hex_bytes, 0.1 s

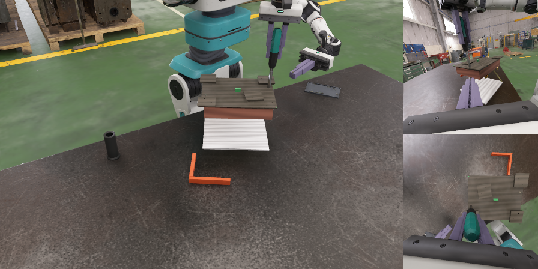R 242 491 1123, -2 100 2, -98 -2 19, 27. L 350 617 1224, -73 14 -66, -67 1 74, 2. Base. Camera 802, 0 59 81, 100 0 0

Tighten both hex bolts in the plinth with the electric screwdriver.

80F7DB800800800800DE8800800800800800800FFC800800800
